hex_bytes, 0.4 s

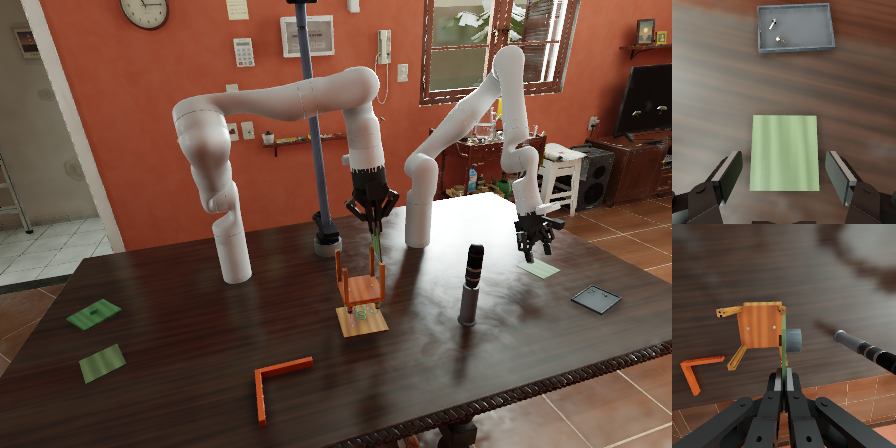R 72 372 763, 11 99 -2, 98 -10 16, 2. L 615 620 994, 19 91 -36, -87 -1 -49, 85. Camera 665, -2 43 90, 100 5 0

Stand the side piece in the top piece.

7E48527F18AB7F27EAFFF8007FF800800800800000
